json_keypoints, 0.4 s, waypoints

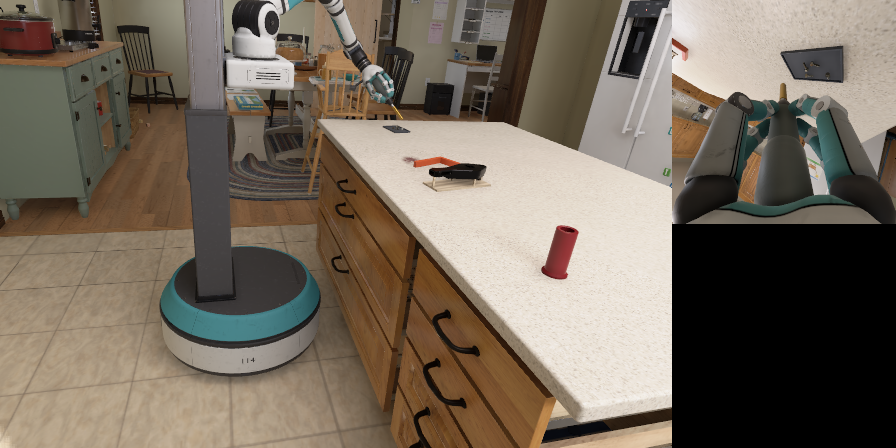R 640 338 899, 51 -52 -68, 83 50 24, 23, tips 0 -23 146, 21 -6 146, 11 14 146, -10 13 146, -18 -6 146. Base. Camera -64 -1516 1184, 25 88 -41, 97 -24 6
{"arm": {"points": [578.5, 401.0, 981.1, 622.3, 327.7, 894.1, 657.7, 348.9, 904.5], "thumb": [0.0, -23.2, 145.8], "index": [21.2, -6.4, 146.2], "middle": [10.8, 14.4, 145.9], "ring": [-9.6, 13.5, 146.2], "little": [-18.3, -5.9, 145.9]}, "base": [0.0, 0.0, 0.000]}

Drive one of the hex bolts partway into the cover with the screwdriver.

{"arm": {"points": [537.9, 394.7, 963.4, 612.8, 323.3, 901.0, 626.8, 346.6, 897.2], "thumb": [2.0, 4.8, 127.8], "index": [-21.8, 5.5, 107.2], "middle": [-14.1, -20.4, 109.5], "ring": [12.4, -16.5, 116.1], "little": [23.7, 7.3, 107.0]}, "base": [0.0, 0.1, 0.000]}
